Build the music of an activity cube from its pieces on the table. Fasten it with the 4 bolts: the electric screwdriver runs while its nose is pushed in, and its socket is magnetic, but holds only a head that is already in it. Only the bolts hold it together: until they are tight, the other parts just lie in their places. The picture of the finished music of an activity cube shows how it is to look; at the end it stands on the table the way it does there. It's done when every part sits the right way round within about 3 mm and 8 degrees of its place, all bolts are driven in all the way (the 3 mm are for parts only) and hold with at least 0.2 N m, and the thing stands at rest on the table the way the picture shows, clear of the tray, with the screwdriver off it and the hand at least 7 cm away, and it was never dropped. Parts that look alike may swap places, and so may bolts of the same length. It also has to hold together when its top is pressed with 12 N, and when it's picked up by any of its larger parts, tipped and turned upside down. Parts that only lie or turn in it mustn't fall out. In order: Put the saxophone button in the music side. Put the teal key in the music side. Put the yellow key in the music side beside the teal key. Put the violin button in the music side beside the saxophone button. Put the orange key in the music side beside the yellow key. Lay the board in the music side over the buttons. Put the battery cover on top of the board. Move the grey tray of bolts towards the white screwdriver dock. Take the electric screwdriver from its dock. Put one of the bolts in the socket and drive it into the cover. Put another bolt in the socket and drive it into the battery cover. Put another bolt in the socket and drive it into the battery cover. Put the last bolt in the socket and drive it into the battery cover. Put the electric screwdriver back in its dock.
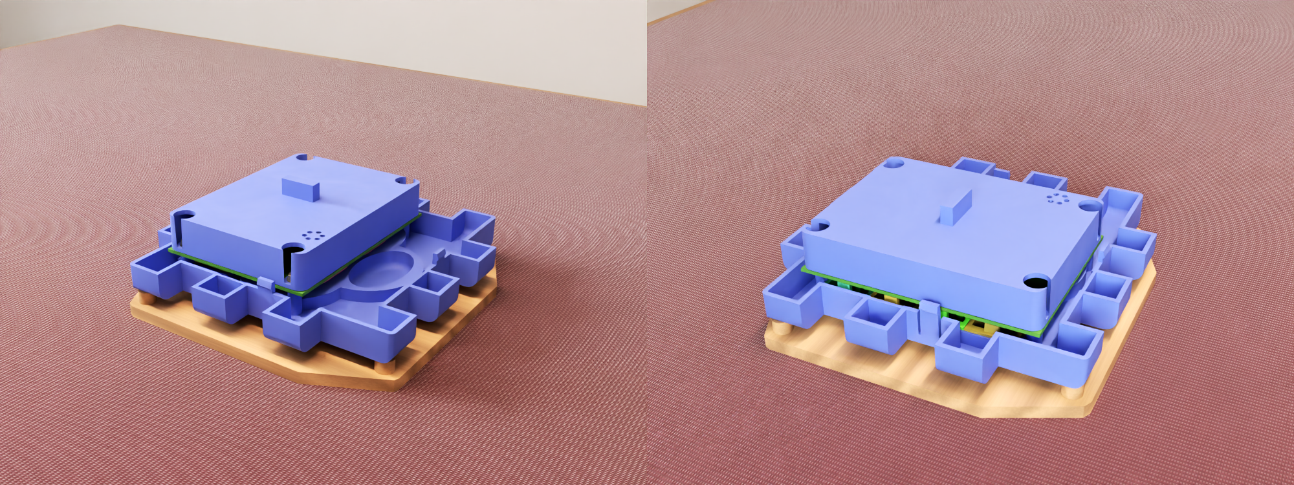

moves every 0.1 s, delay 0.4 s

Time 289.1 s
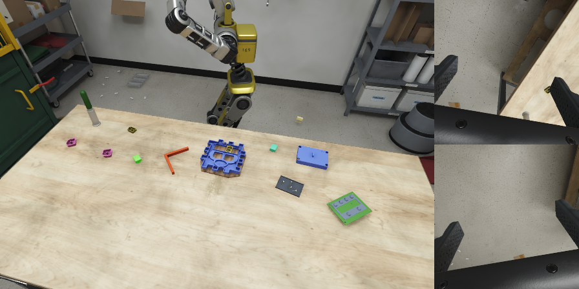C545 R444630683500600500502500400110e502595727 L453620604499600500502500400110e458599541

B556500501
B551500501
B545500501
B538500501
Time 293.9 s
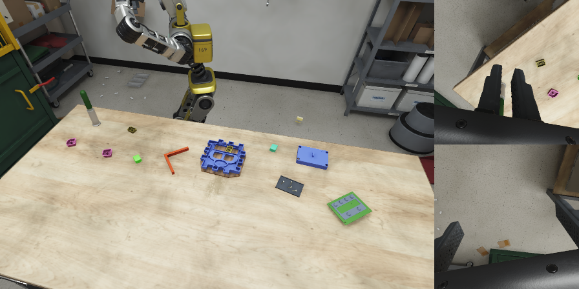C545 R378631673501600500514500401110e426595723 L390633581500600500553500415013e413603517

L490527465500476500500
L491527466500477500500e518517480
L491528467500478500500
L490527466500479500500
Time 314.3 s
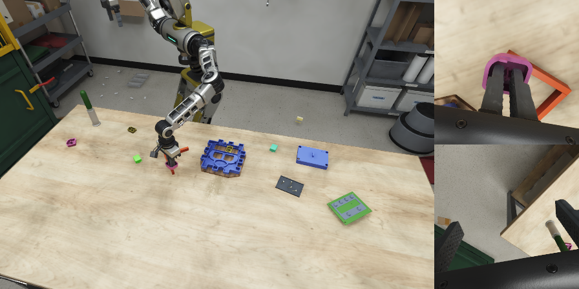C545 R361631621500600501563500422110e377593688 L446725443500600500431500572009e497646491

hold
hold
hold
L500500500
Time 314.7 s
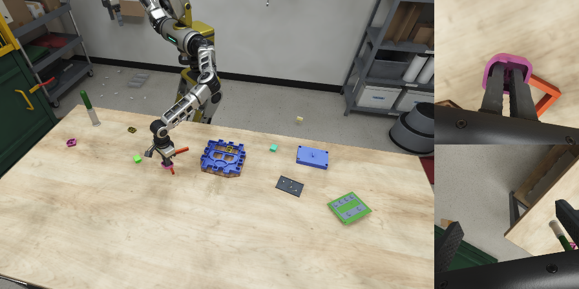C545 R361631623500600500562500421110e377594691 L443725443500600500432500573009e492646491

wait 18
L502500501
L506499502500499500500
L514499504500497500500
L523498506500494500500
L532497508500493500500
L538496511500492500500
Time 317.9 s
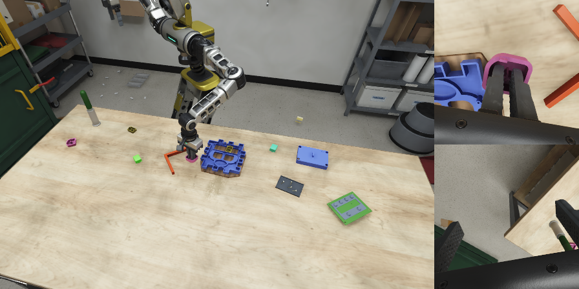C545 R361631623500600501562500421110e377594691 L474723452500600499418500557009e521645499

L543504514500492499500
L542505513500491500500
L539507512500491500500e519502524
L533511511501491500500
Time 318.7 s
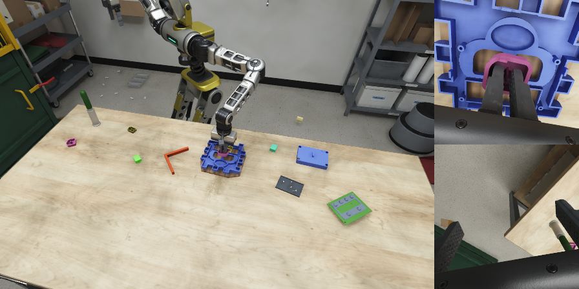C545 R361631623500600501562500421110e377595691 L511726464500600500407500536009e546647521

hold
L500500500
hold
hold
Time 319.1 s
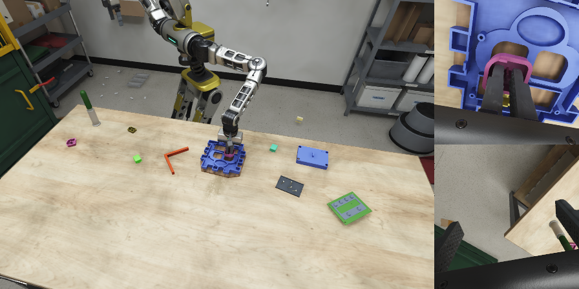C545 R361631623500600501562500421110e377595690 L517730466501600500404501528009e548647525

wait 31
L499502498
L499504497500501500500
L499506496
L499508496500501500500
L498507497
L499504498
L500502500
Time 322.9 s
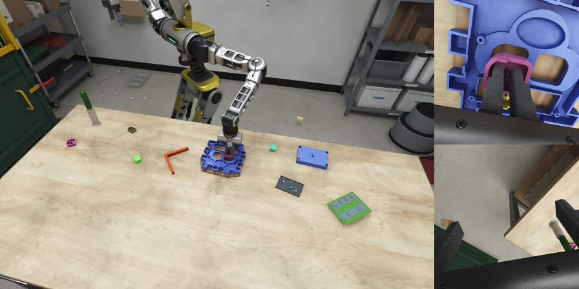C545 R361631623500600501562500421110e377595690 L516731465501600500404501529009e547647524

hold
hold
hold
hold
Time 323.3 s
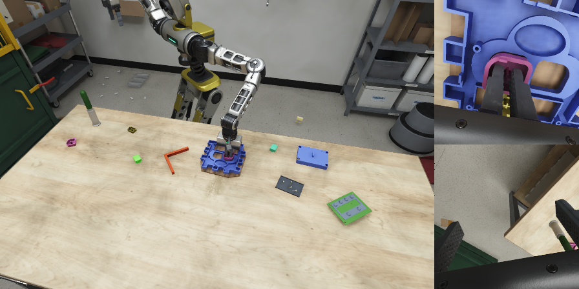C545 R361631623500600501562500421110e377595690 L516734464501600500404501529009e546647522

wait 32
L500501500
L501502500
L501503500
L500503500
hold
L500502501
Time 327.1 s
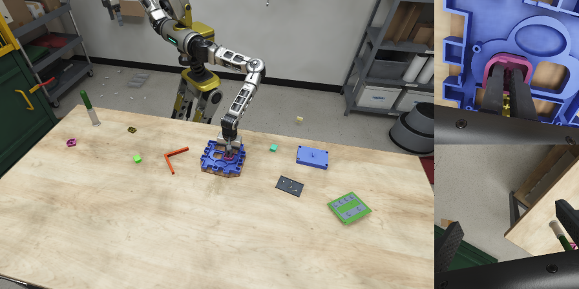C545 R361631623500600501562500421110e377595690 L516734464501600500404501529009e546647522

L500504501
L500505501
L500505500
L500505500
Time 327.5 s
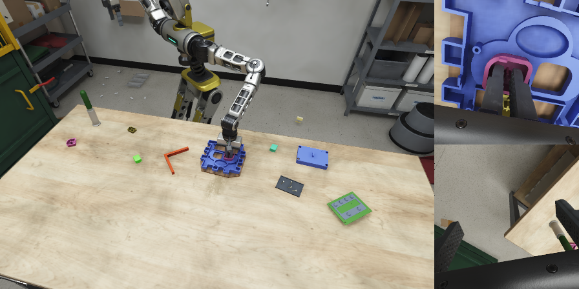C545 R361631623500600501562500421110e377595690 L516735464501600500404501529009e546647522

L500505500
L500505500
hold
L500501500
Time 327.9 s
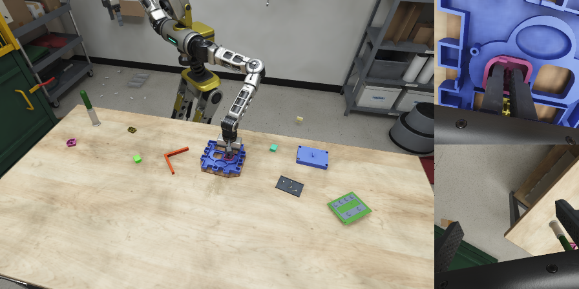C545 R361631623500600501562500421110e377595690 L516737465501600500404501530009e545647521

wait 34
L500501500500500500514
L500501500500500500504
hold
hold
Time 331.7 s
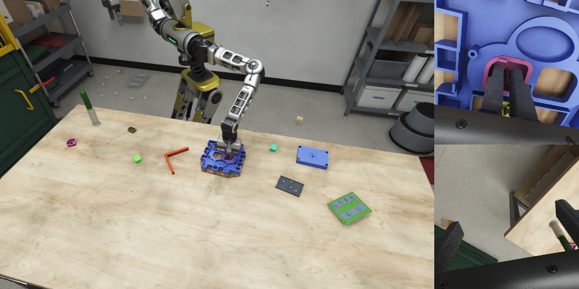C545 R361631623500600501562500421110e377595690 L516739465501600500404501529009e545648520

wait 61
L500499500
L500496500
L500493501
L499489501
L495484502
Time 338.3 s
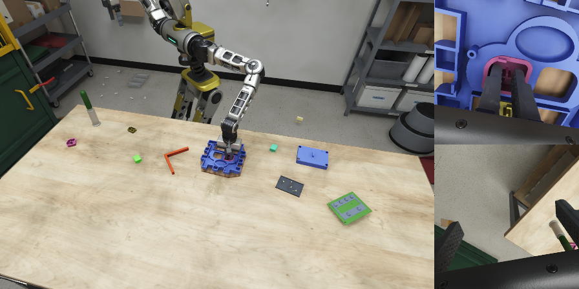C545 R361631623500600501562500421110e377595690 L516739465501600500404501529013e545647520

L488480505500501500500e505501507
L480480509
L470483512500501500500
L463486514500502500500
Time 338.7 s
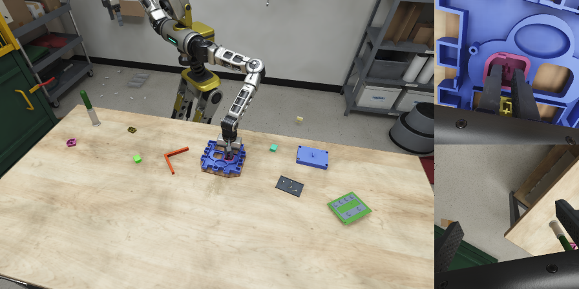C545 R361631623500600501562500421110e377595690 L516736465500600500404500529013e546647521

L458488515500503500500
L457490517
L456492519501502500500
L456494519501502500503
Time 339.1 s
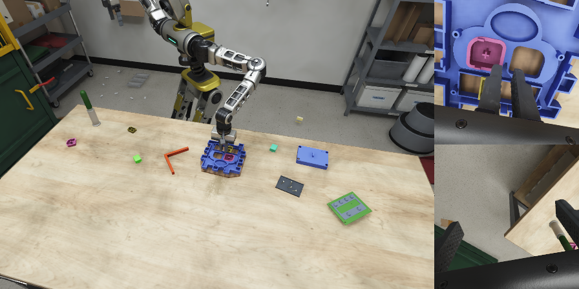C545 R361630623500600501562500421110e377595690 L505727469500600499405501531013e547647522

L456496519500502501500
L456498518500502501496
L457498517501502500500
L457498517501502500500
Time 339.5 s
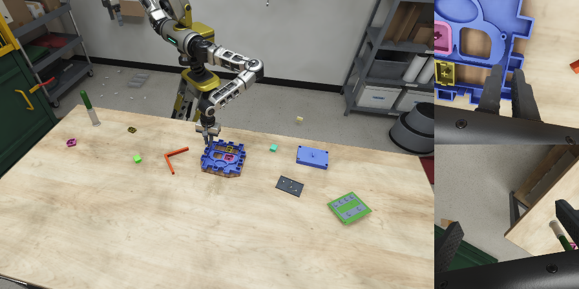C545 R361631623500600501562500421110e377595690 L488723476501600500406501534013e543646517

L456499517
L457499517500502500500
L458498516e464497480
Re500499500 L459497516500502501500
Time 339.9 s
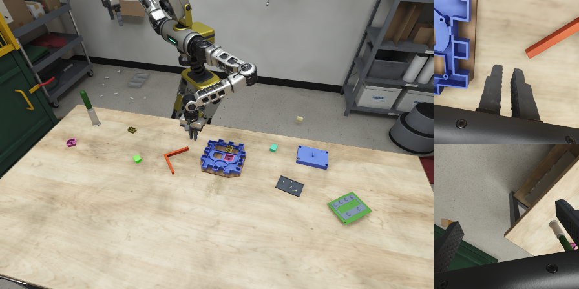C545 R361631623500600501562500421110e377595690 L469721484501600500407501537012e534646508

L458497517e461497484
Re501503499 L458497518500501500500
L457497518500502500500e455495488
Re501503499 L457500520500502500500
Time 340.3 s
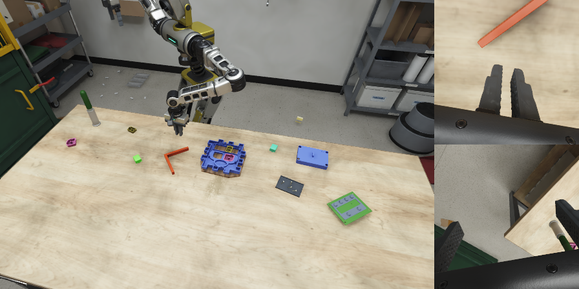C545 R361630623500600501562500421110e377594691 L450721491501600500408501539012e519647498

L454499519500502501500e451496494
Re501504499 L455502519
L454501518500502501500e451498501
L457504518500502500500
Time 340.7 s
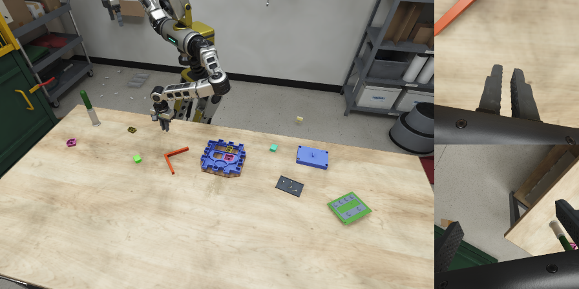C545 R361631623500600501562500421110e377594691 L432720499501600500409501541012e501647492

L456501517500502501500
L457504517500502500500
L457504516500502500500
L459507516500503501500
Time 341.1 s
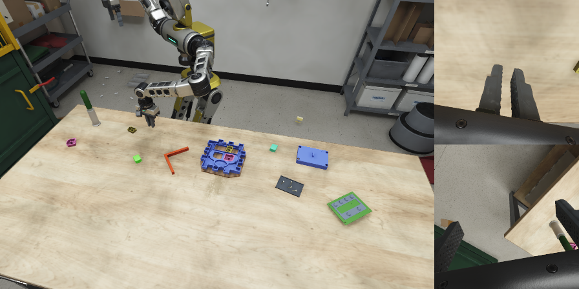C545 R361630623500600501562500421110e377594691 L409720508500600500410500544012e474647491

L463510516500503501500
L470511514500503501500
L480509508
L489506504
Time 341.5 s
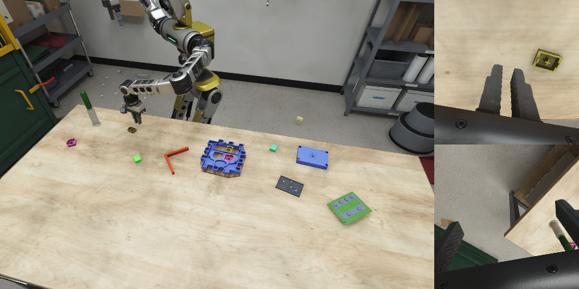C545 R361631623500600501562500421110e377594691 L390722515501600500412501547012e455650497

hold
hold
hold
L500500499500501500500
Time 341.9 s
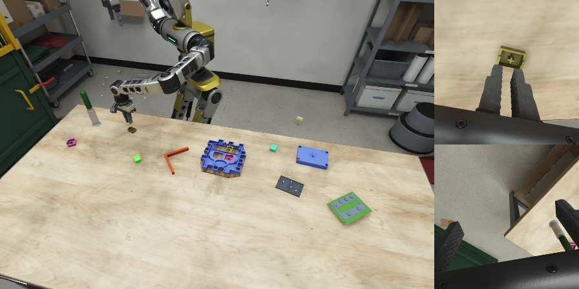C545 R361631623500600501562500421110e377594691 L379726520500600500413500550012e446653502

hold
hold
hold
hold
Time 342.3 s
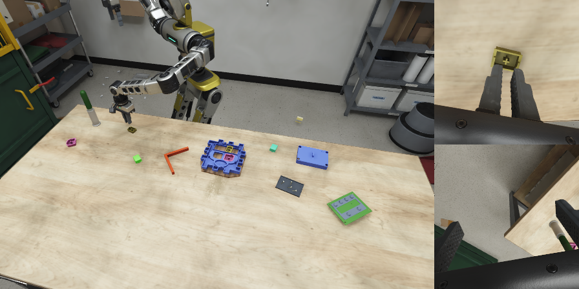C545 R361631623500600501562500421110e377594691 L379726520500600500414500550012e446653502

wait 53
L500501501
L500504502
L501508503
L502515504
L502520505
L501520504
L501517502500501500500
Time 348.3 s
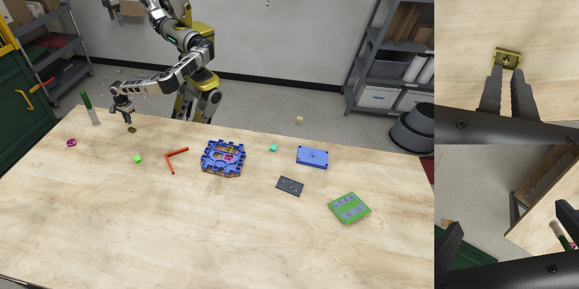C545 R361631623500600501562500421110e377594691 L379728521500600500414500551012e446654503

L501511501
L500505500
hold
hold
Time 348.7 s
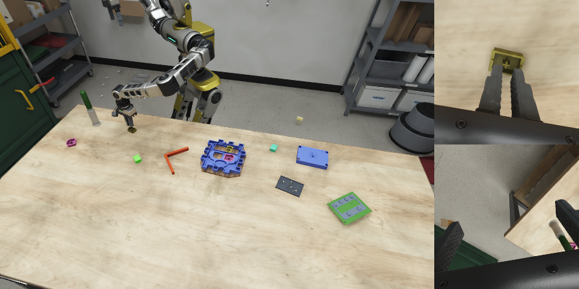C545 R361631623500600501562500421110e377594691 L379735522500600500414500551012e445657504

hold
hold
hold
hold
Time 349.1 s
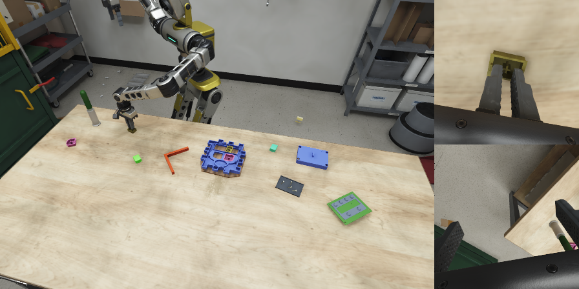C545 R361631623500600501562500421110e377594691 L379738523500600500414500551012e445659504

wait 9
L500501500
L500502500
L500504500
L500504500
L501504499
L501505499
L500506500
L499505501
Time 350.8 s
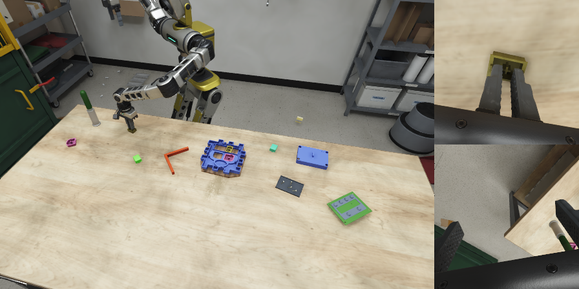C545 R361631623500600501562500421110e377594691 L379738522500600500414500551012e445659504

L499504501
L500504500
hold
hold
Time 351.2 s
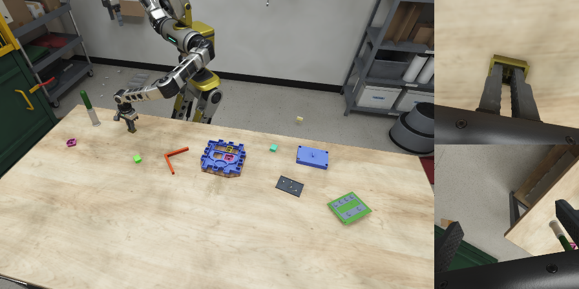C545 R361631623500600501562500421110e377594691 L379741522500600500414500551012e444661505

L499500500500500500488
hold
hold
hold
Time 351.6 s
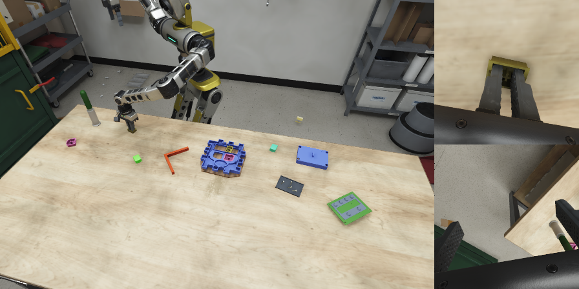C545 R361631623500600501562500421110e377594691 L379742522500600500414500551012e444661505

hold
hold
hold
hold
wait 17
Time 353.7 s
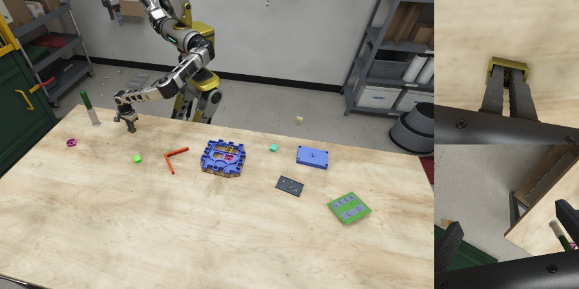C545 R361631623500600501562500421110e377594691 L379742522500600500414500551009e444661505

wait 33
L500499500
L500497500
L500492500
L500487500
L504482498500501500500
L509478497500502500500e509484490
L517478494500505500500
L528481492500510500500
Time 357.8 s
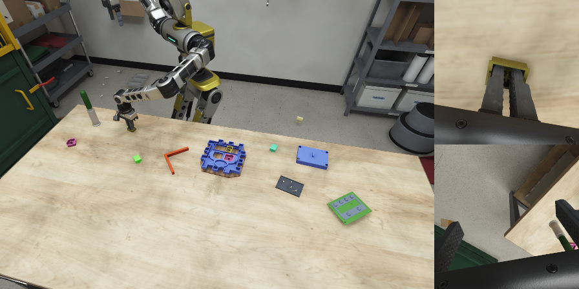C545 R361631623500600501562500421110e377594691 L379740522500600500414500551009e444660505

L537485488500513499500
L542490486500514499500
L545493485500515499500
L548494484500515500500
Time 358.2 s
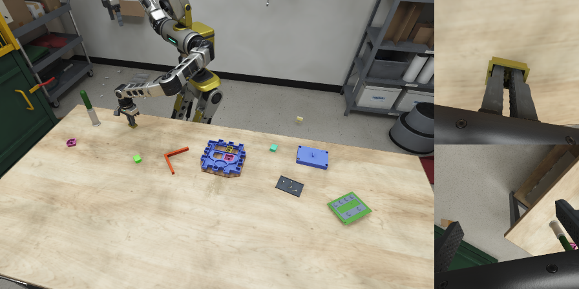C545 R361631623500600501562500421110e377595690 L387730520499600500419499559009e452653499

L549496484501514500500
L550498485501513499500
L548499487500512499500
L546498487500512500500
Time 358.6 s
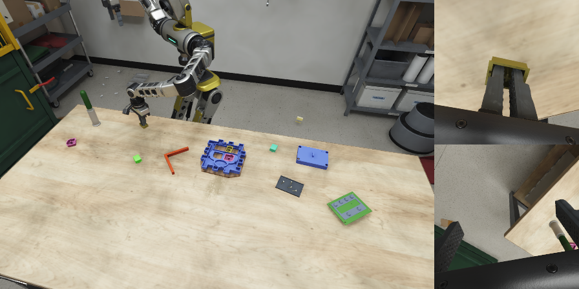C545 R361631623500600501562500421110e377595690 L403726514500600500432500573009e466650493

L546497487500511500500
L547498486500511499500
L547499485500511499500
L547499484500511500500
